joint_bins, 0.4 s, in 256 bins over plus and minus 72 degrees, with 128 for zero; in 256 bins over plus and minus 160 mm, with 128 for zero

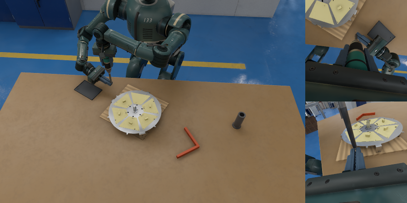R joints 29 39 -45 101 -63 56 -74, 402 -20 80, -7 97 -24, 100 8 0, 2. L joints 103 14 -83 95 -76 99 107, 403 -8 245, 0 0 -100, 41 -91 0, 36. Torso joints 315. Base. Camera 1065 728 1173, -50 -34 -80, -56 83 0

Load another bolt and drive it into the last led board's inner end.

128 128 128 128 128 128 128 0 126 128 130 128 127 130 98 52 128 128 128 128
